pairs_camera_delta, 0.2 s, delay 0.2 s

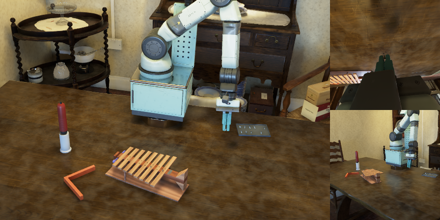R 259 75 1760, -5 99 16, 100 6 -8, 6. Camera 1072, 4 -86 -51

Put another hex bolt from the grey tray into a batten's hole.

position x=-73 y=+15 z=-53 rotation rx=-9.4 ry=+5.4 rz=+4.6 grip=-6
